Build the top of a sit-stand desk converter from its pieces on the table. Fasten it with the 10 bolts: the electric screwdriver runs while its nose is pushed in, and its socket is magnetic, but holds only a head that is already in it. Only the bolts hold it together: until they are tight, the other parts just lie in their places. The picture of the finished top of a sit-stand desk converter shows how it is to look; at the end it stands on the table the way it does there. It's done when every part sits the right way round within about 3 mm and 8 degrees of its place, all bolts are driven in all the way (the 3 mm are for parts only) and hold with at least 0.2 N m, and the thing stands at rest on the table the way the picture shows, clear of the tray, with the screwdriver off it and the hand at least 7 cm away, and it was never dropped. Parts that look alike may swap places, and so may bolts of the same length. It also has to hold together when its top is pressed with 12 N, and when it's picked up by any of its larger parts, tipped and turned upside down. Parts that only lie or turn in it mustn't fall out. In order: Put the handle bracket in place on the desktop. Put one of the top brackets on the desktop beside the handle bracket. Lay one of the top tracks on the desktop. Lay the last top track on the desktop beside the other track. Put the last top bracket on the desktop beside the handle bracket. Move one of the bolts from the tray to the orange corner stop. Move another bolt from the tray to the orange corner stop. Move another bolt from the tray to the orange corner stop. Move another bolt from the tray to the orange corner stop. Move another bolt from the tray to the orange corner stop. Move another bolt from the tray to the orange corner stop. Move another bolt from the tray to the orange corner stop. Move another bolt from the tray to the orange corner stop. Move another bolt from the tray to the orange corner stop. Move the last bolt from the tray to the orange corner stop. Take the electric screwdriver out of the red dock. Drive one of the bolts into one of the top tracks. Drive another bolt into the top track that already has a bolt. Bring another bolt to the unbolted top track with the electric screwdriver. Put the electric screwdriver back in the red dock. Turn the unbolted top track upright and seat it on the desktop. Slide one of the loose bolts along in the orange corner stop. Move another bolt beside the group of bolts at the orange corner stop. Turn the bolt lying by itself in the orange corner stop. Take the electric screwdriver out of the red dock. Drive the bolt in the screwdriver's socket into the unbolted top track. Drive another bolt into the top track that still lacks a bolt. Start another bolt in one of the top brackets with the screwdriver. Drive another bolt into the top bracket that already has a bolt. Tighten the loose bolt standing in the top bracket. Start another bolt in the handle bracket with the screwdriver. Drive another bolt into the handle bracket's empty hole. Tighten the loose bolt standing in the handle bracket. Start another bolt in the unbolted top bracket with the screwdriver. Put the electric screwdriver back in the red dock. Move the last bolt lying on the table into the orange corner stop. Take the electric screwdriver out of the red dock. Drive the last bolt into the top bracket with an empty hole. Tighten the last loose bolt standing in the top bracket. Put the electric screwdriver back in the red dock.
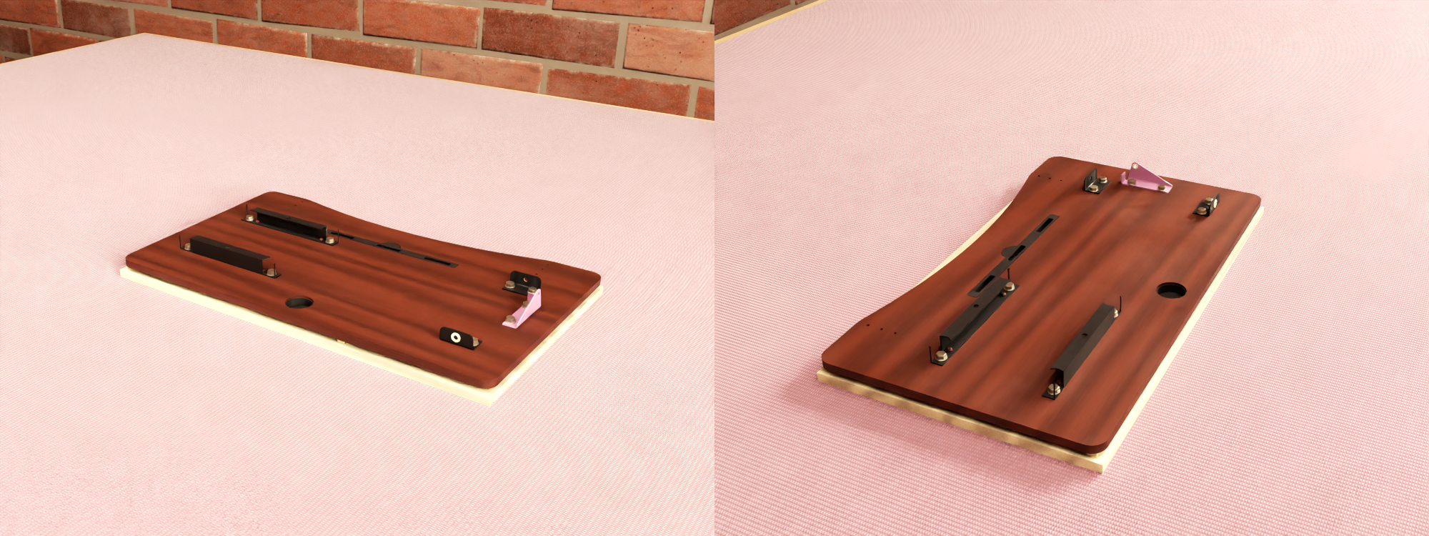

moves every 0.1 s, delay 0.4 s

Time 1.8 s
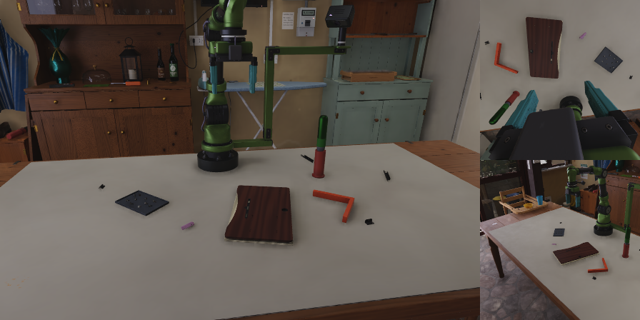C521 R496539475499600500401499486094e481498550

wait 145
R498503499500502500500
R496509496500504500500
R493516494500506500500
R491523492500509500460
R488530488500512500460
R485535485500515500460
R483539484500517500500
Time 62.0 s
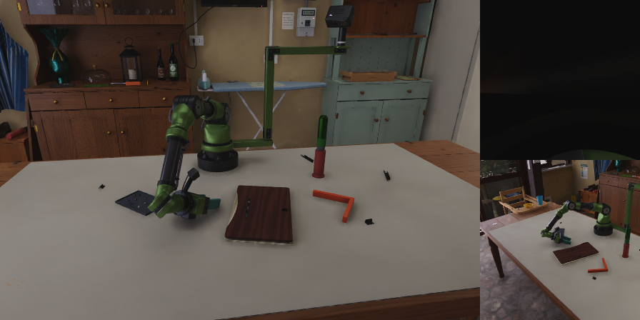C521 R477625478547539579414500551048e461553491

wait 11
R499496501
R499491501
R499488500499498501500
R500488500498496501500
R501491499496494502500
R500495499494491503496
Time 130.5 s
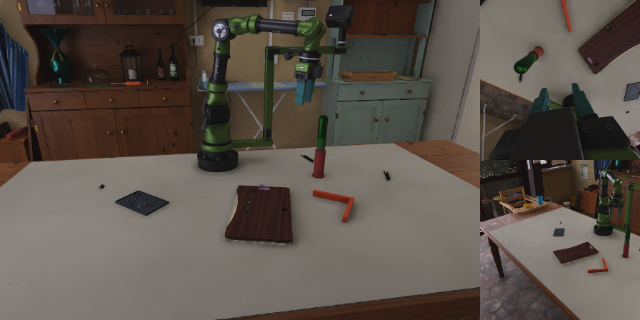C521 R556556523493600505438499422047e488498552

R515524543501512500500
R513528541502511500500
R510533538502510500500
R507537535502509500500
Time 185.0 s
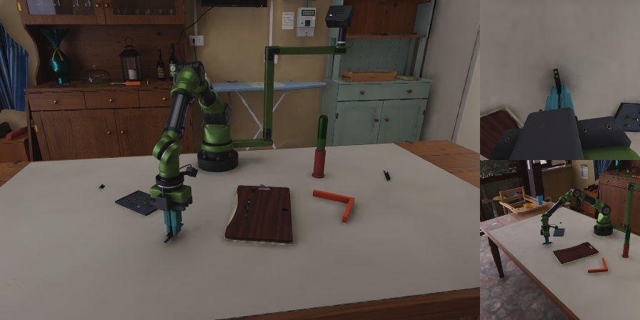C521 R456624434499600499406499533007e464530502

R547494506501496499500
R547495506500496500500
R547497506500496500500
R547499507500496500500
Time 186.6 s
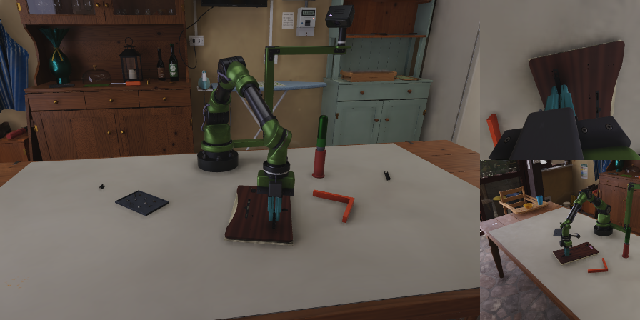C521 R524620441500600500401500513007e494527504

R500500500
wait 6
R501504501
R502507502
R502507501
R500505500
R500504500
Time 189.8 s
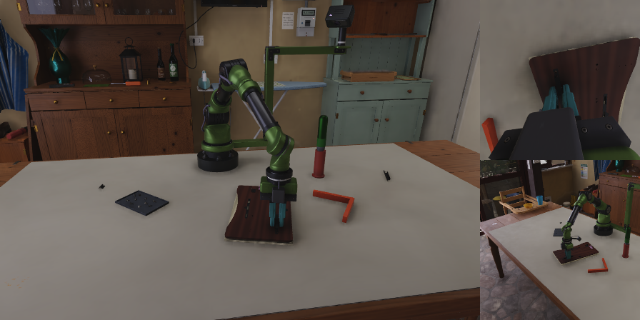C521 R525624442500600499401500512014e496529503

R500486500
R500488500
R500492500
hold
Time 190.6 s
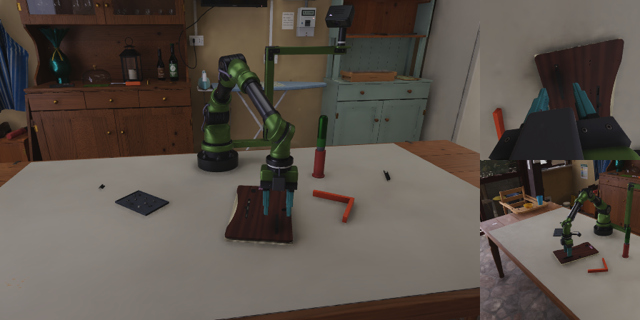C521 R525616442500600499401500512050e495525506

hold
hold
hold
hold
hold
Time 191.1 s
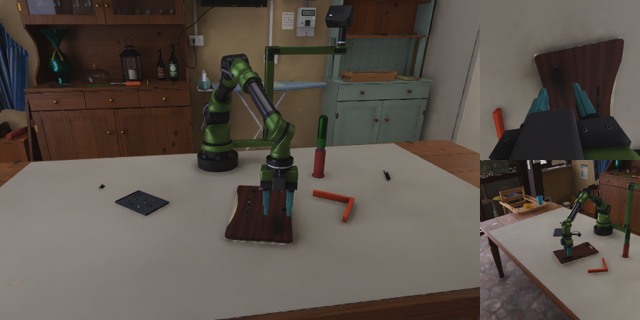C521 R525616442500600499401500512050e497525507

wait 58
R501499501
R504494503501501500500
R508489507502502500500
R516486513504502500500
R525487521507503499500
R534490527509505498500
R539492530510506498500
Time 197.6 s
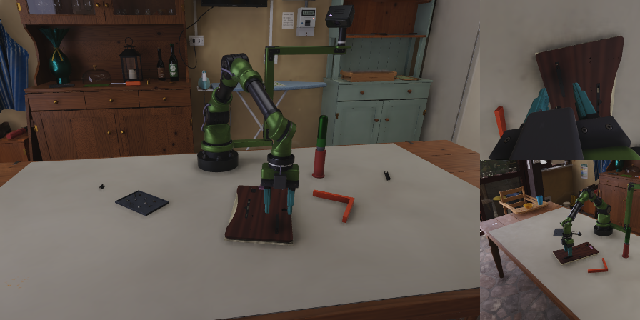C521 R526614443500600500401500513050e497525507

R540494532511505498500
R540494533511505498500
R541494534511506497500
R542495534511506497500
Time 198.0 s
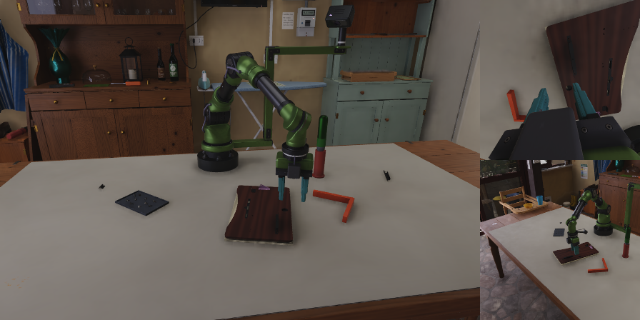C521 R539609452502599511402500519050e501524509

R543498533511506497500
R545499533510506496500
R544500534510506496500
R543500535510506496500
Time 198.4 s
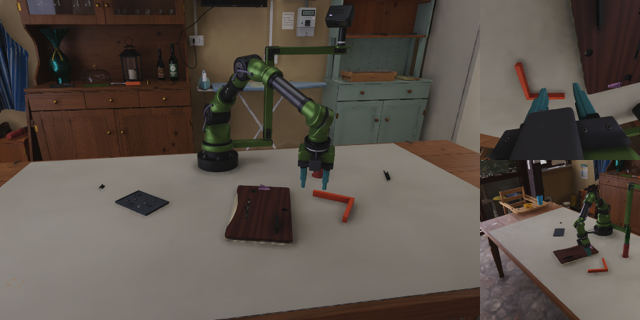C521 R557606467508596527404500528050e507526510

R543500535511506495500
R543500534510506495500
R543501534510505495500
R543502534510505495500
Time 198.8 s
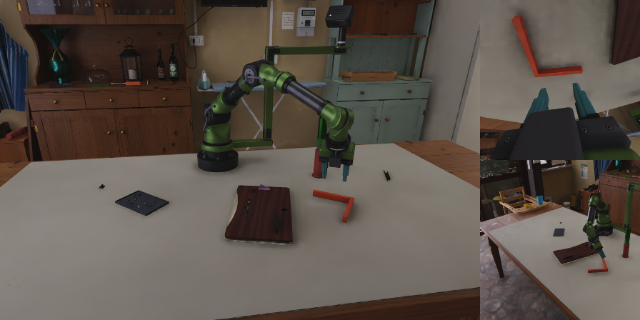C521 R577606482516590540407500536050e514530511

R543503534510506495500
R543503534510506494500
R543504533509506494500
R544504532509506494500
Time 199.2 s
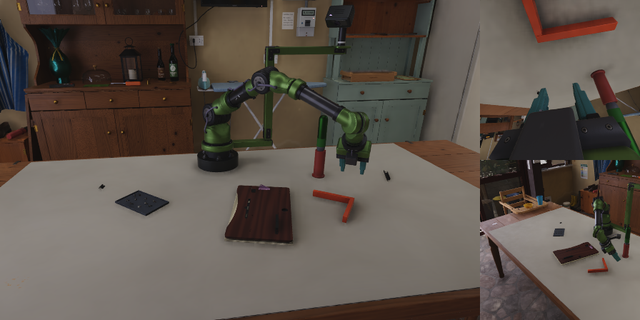C521 R596606497526581552410500544050e521536512

R543505531509506494500
R542506529509506494500
R541509528508506493500
R539512527508506493500
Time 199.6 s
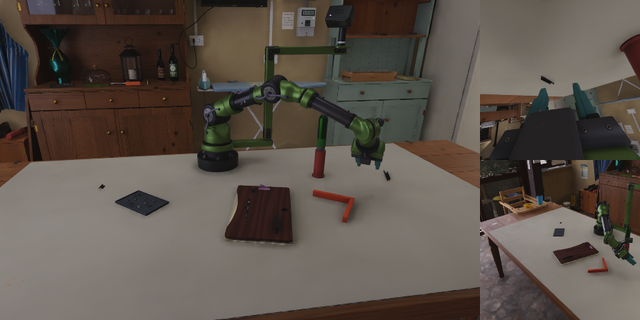C521 R615608511537570561415500552050e529543514

R533514524507505494500
R525515519505504496500
R515514511502503497500
R508512505501502498500
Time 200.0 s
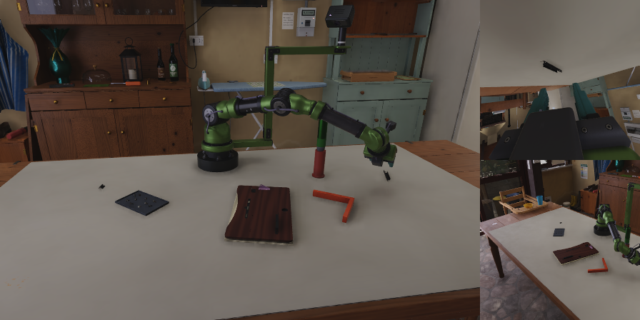C521 R634611524548558566419500559050e537554518

R503507501
hold
R500500499
hold
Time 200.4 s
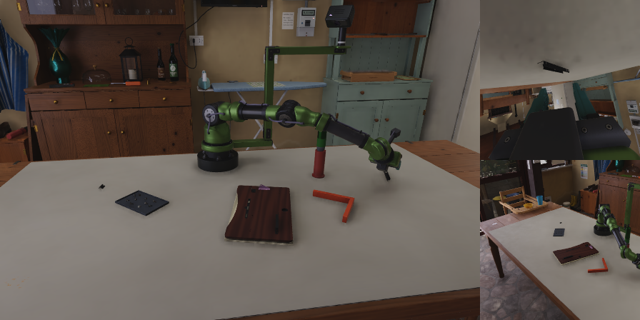C521 R643617531555551567422501563050e543565521

hold
hold
hold
hold
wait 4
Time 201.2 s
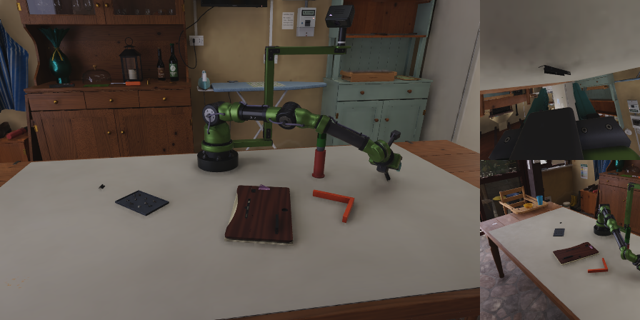C521 R644618531555550566423501564050e543567522

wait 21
R499503501500500500485
R498507501
R498509501
R498509501
R499507501
R500506500
R500506500
R500506500
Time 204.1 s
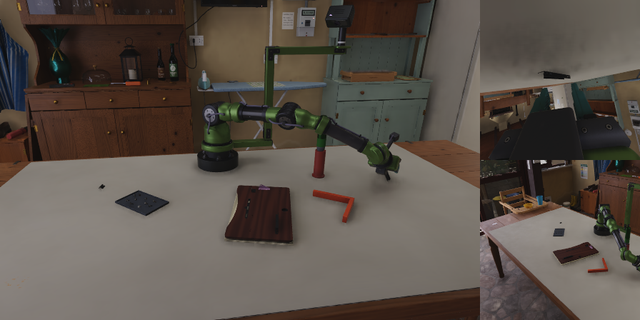C521 R643621532555550566423501564037e543567521

R500505500
R500505501
R500504500
hold
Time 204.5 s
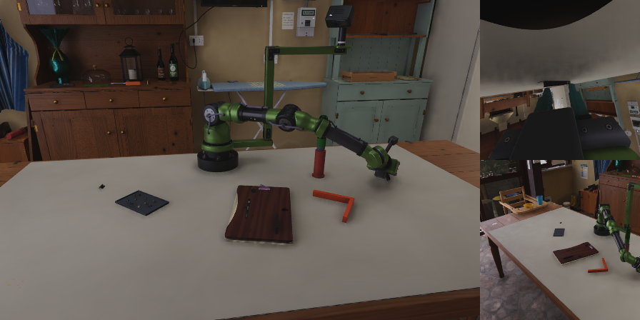C521 R643624532555550566423501563035e543569521

hold
hold
hold
hold
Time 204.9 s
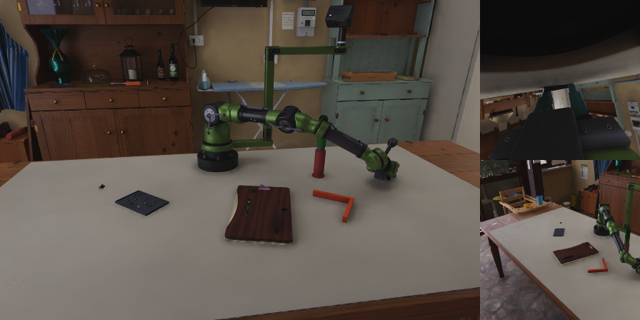C521 R643625532555550567423501563035e543570521

hold
hold
hold
R500501500
R500500500499500500474
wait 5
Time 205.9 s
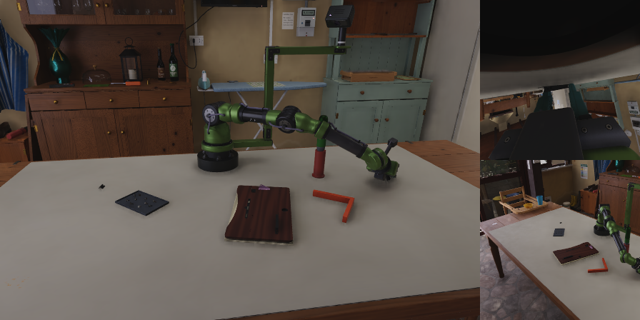C521 R643625532555550567423501563035e543570521

hold
hold
hold
hold
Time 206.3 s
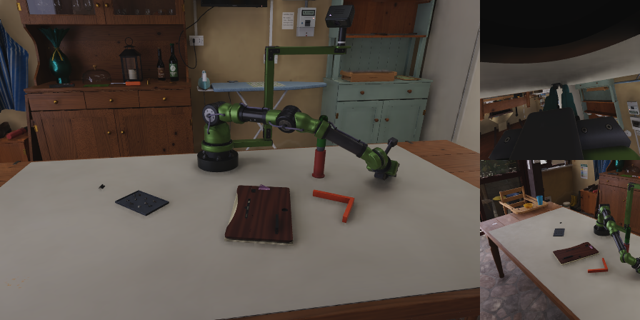C521 R643625532555550567423501563011e543570521

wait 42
R500500500
R500497500
R499492499
R494487497500501500500
R487485493500503500500
R478486489500505500500
R470488485500507500500
R463490481500508500500
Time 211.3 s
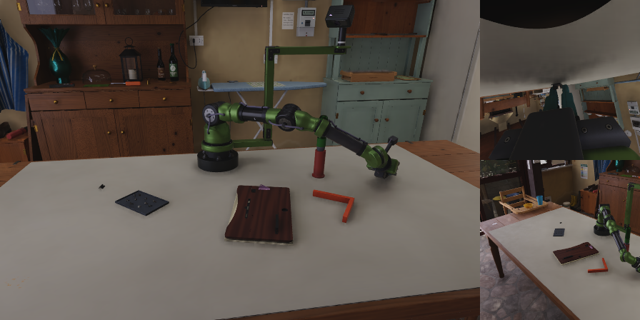C521 R642623532555551566423501564011e543568521

R457492480500509500500
R455492480501510501500
R455492479501510501500
R455493478500509500500
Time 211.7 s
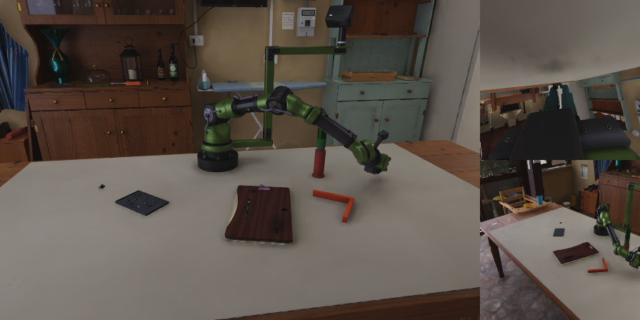C521 R631617526561550561429501570011e533552514

R454495478500509500500
R455497479500510500500
R456497479501510500500
R455497478501509500500
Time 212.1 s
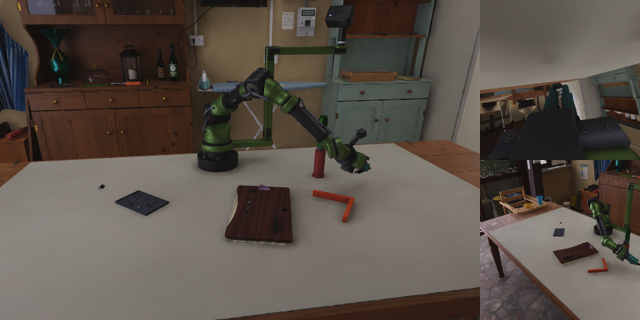C521 R611613517570551551441501581011e515537506

R454497478500510500500
R454497478500510500500
R454498477500510500500
R453498477501510500500
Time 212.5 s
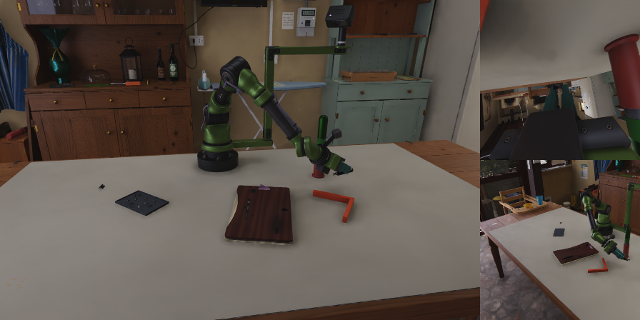C521 R591612508577550539454501589011e497529504

R453499478501510500500
R454500478500509500500
R455500477500509500500
R454500477500510500500
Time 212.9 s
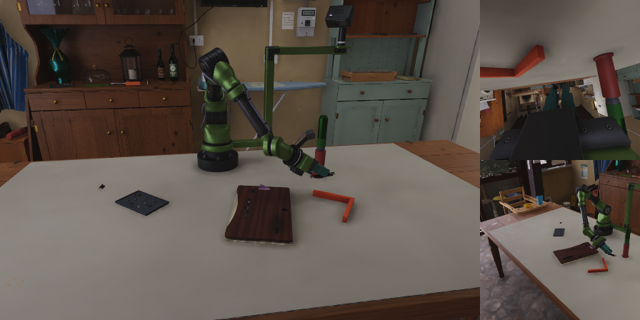C521 R570610499582550527469501595011e481522506

R454500477500510500500
R454501477500510501500
R454502477500510501500
R453502477500510500500
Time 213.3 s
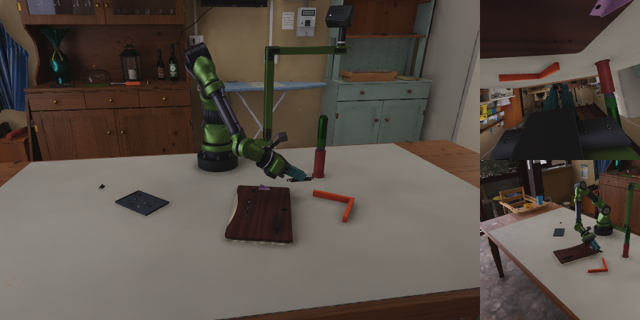C521 R549610489585550514483501599011e468518511

R453502477500510500500
R453502477500510500500
R453502478500510500500
R452503478500510500500
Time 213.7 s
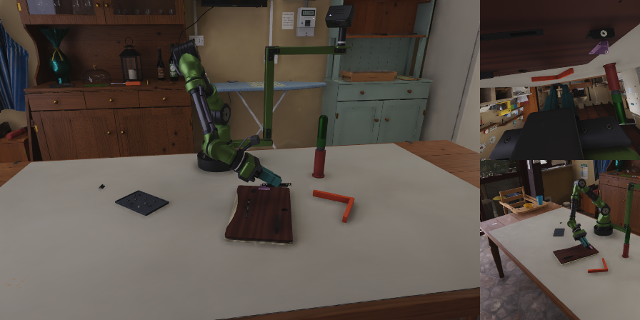C521 R529611479586551501499501600011e459516515

R452505477500511500500
R453506477500511500500
R454506477500510500500
R454506477500510500500
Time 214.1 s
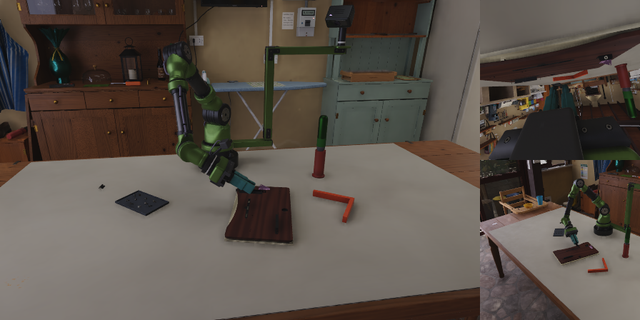C521 R507611470585551487514501599011e451517518

R453507478500510500500
R453508478500510500500
R456508479500510500500e482515499
R462509482500508500500
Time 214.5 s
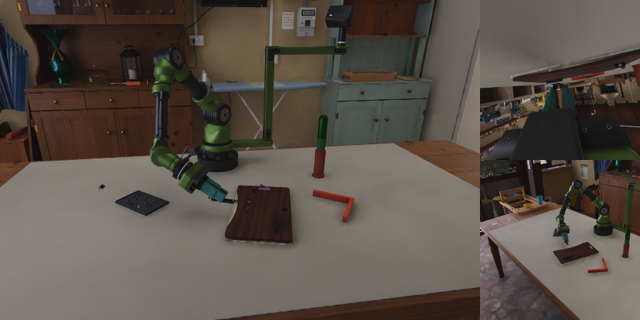C521 R486614460582550474530501595011e444521519

R471510485500507500500
R482511491
R490511496500503501500
R496506498
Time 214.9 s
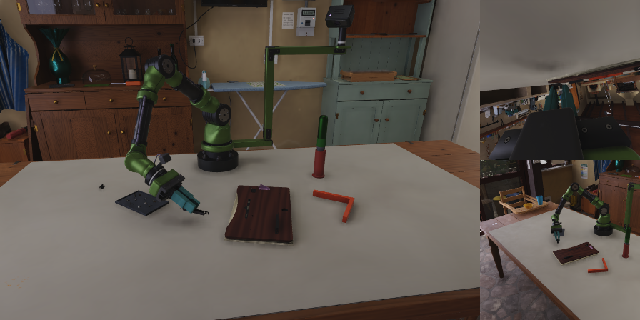C521 R466617451578550462543500590011e437527519

hold
R500500500
R500500500
hold
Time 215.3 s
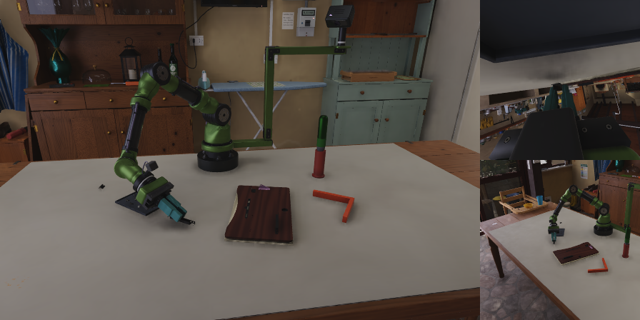C521 R459622448575551458549500587011e433532517

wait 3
R500501500
R500504500
R500508500
R500508500
R500506500
hold
hold
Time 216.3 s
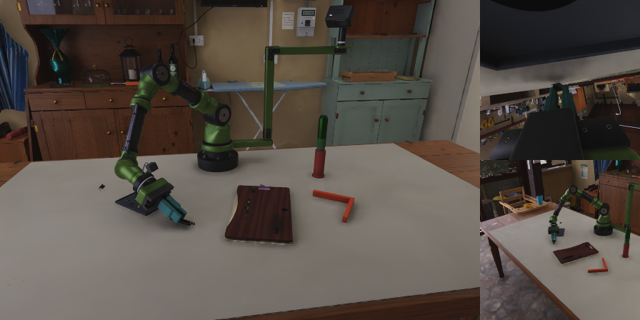C521 R459623448575551458549501587011e432532517

hold
R500501500500500500500
hold
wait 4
R500500500500500500510
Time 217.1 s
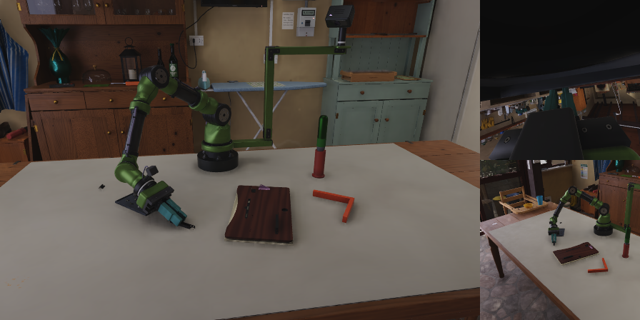C521 R459625448575551458549500587011e432534516

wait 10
Re508498494
hold
hold
hold
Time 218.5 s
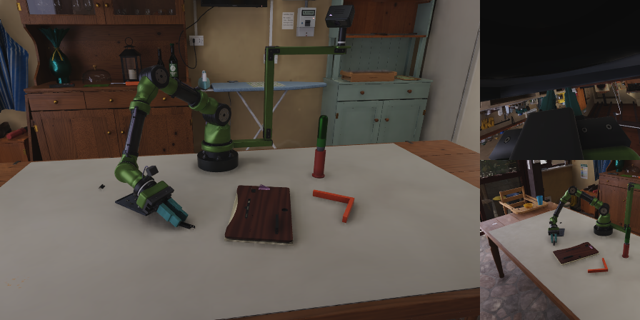C521 R459625448575551458549500587021e432534516

R500499500
R500493500
R500489500
R500491500501501502500
R500494500503503505500
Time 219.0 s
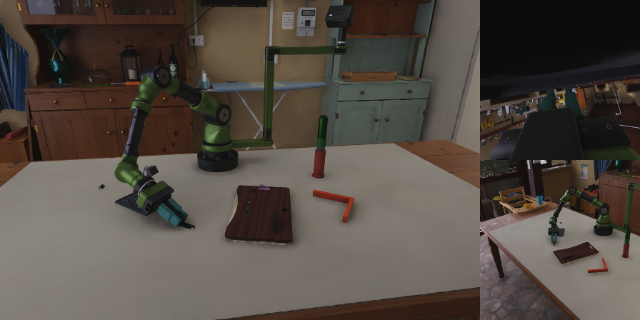C521 R459625448575551458549500587021e434534515

R500497500505505508500
R499499499506506510500
R499500499507507512500
R500499500509509513500
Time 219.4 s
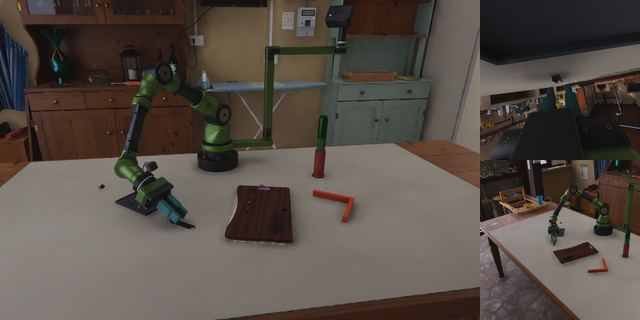C521 R459622448574552457549501587021e435531516

R500499500510509513500
R500500500510510512540
R499500500510510512540
R499500500510510512540
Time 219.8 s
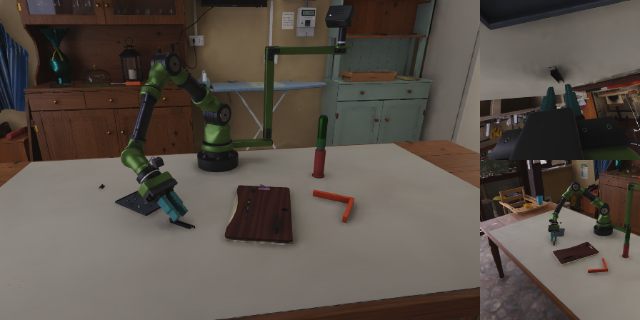C521 R458621447562566457557501582021e444523517

R499500500511510511540
R499501500512511510540
R499500499511512509540
R500500499511512509533
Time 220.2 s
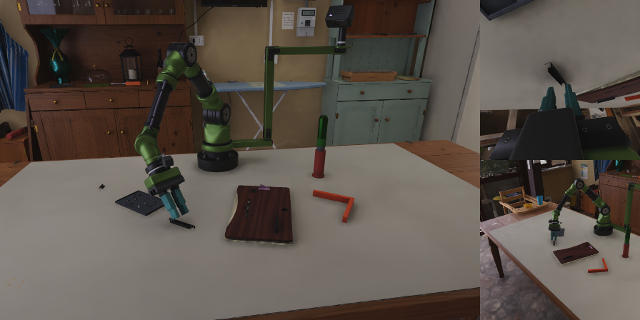C521 R458620447542582460569500573021e457516517

R500500500512512508500
R500501500512513507500
R499501500512514507500
R499500499512514506500
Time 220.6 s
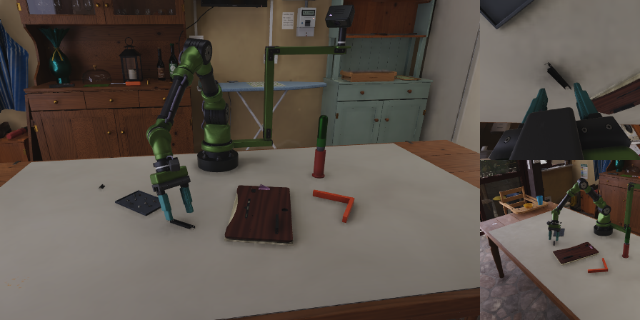C521 R458620447522593470580501561061e469514515

R499500499511514505500
R499500500510514504500
R499500500510515503500
R499501500510516502500
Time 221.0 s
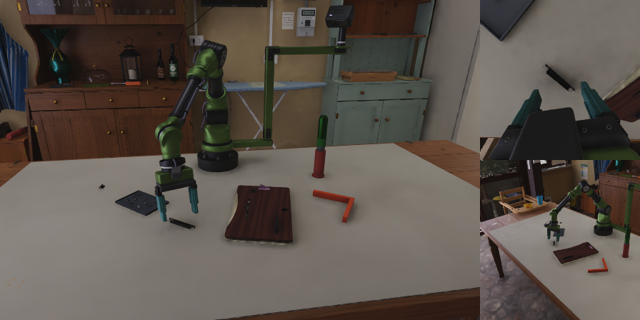C521 R457620447507598484590501544080e481517511

R499501500509516502500
R499500499508516501500
R499500499507517500500
R497501500506518500500
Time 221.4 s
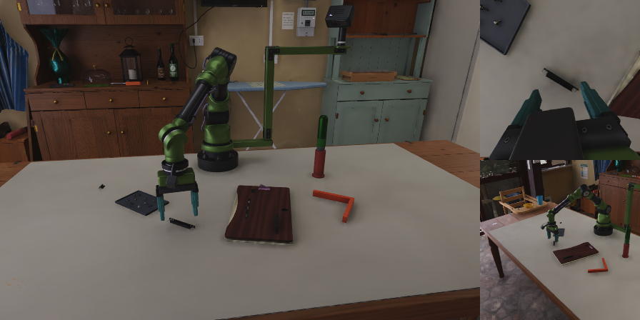C521 R457620447500600500597501523080e487523506

R498501500504518500500
R499500499503518499500
R500500499502518499500
R499501500502517500500
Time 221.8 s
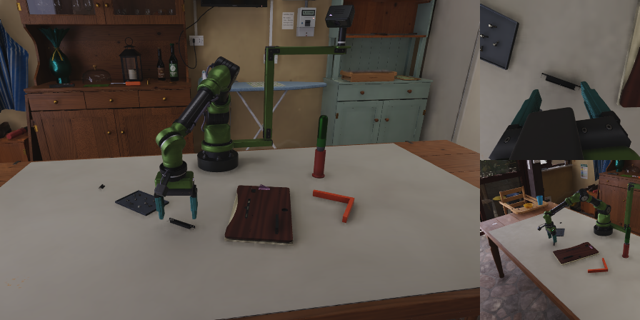C521 R456620447500599512600501498080e489529501

R499500499501514500500
R499500499500511499500
R499501500500508500500
R499501501500505500500
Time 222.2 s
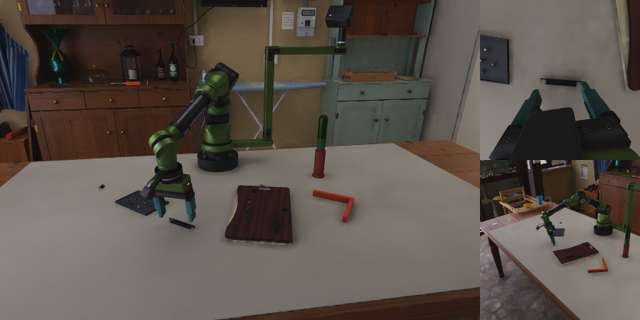C521 R456621446505598517595500470080e488533499

R500501500500502500500
R500500500500501500500
R500500500
hold
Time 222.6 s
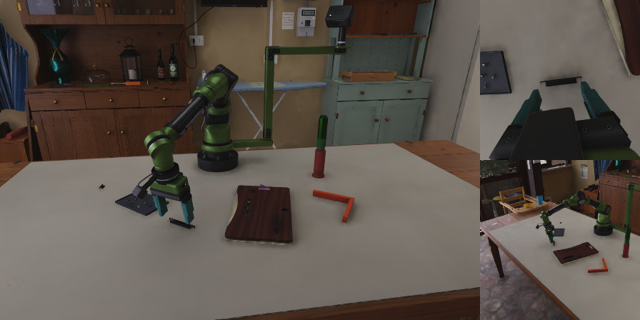C521 R455621446508598517589501454080e488534498

hold
hold
hold
hold
hold
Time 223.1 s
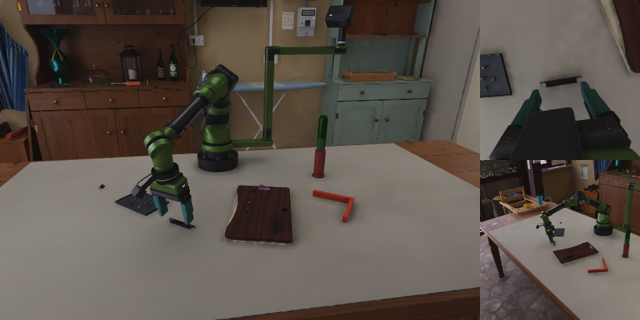C521 R455621446509598516587500452080e488534498

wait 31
R501504500
R502508500500501500500
R502510500
R502508499
R501507499
R500506500
R500506500
R500506500
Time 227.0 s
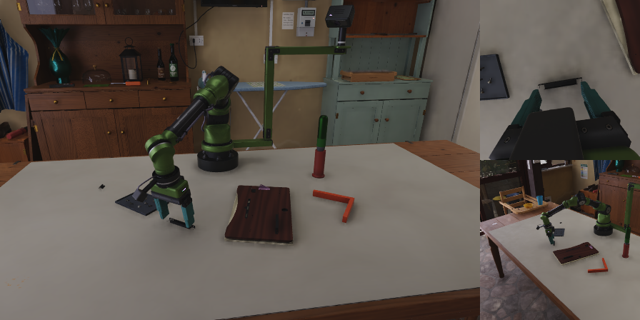C521 R456624446509598516587501451080e488535497

hold
R500501500500501500488
R500500500
hold
